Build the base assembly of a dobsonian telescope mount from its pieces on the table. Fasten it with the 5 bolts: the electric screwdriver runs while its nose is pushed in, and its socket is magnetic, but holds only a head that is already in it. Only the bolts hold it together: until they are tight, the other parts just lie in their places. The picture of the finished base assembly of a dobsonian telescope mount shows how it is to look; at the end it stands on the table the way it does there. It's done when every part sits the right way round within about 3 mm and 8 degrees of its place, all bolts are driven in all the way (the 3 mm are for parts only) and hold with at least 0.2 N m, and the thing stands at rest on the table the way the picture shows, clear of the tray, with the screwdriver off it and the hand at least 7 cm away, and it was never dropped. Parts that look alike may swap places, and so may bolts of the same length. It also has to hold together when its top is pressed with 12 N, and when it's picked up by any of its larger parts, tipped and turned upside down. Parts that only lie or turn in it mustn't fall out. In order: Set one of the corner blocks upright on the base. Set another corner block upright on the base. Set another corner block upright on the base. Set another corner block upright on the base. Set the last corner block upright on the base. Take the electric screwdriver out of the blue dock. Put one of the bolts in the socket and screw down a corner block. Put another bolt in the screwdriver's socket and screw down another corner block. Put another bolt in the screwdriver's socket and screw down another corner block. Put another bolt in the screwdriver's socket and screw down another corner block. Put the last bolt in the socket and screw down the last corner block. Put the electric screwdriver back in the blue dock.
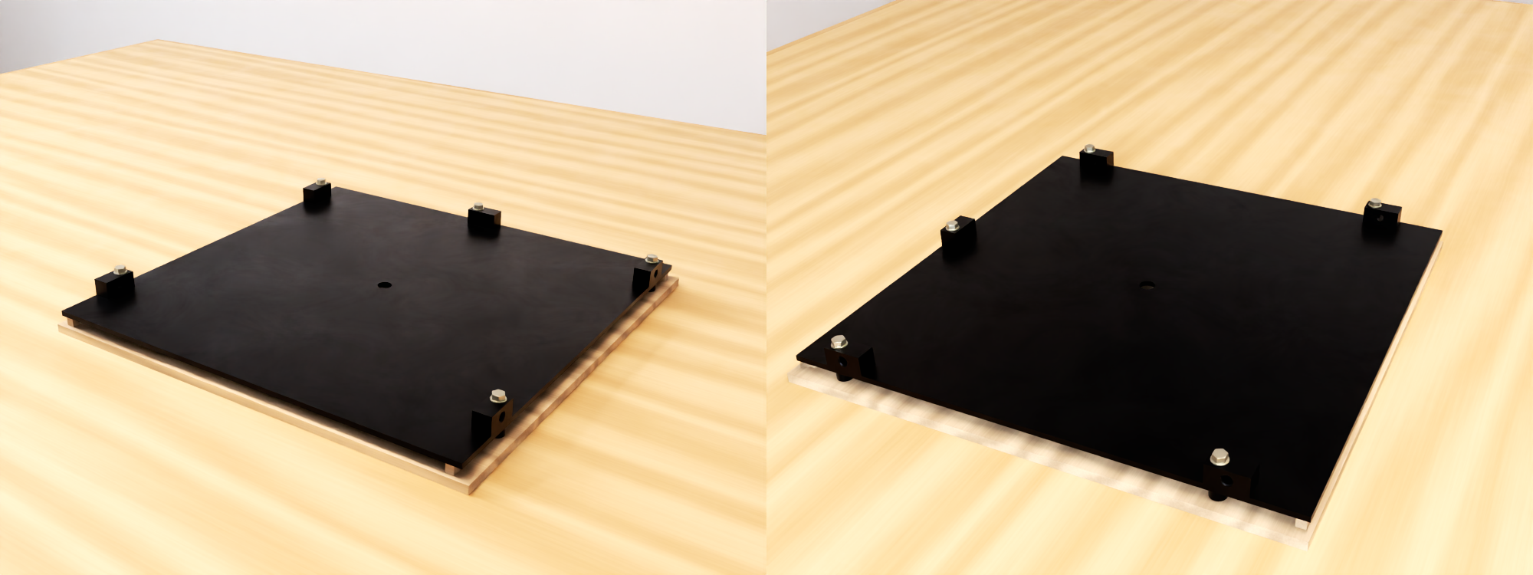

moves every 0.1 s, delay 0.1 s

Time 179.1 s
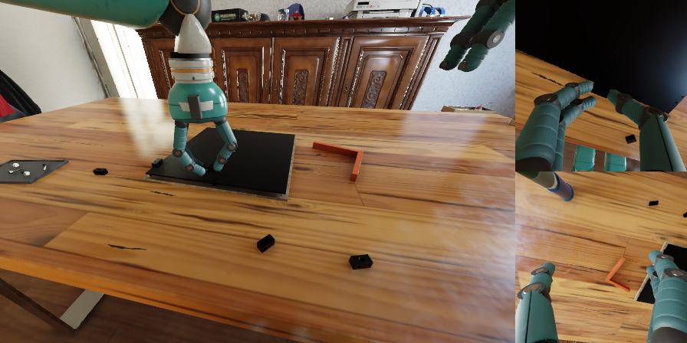C532 R574501312500600500400500493126t500425646i512574647m488574647e627447259 L475546326500600500599500515016t500517645i512481646m488486645e411476288

hold
hold
hold
hold
Li500507498
hold
hold
Li500506498
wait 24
L500502500
L500505500
L500509500
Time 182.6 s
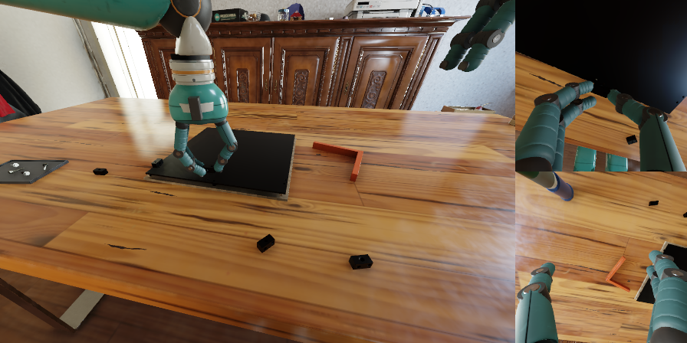C532 R574501312500600500400500493126t500425646i512574647m488574647e627447259 L475547326500600500599500514016t500517645i512482646m488486645e412476288

L500511500
L500510500
L500508500
L500506499
hold
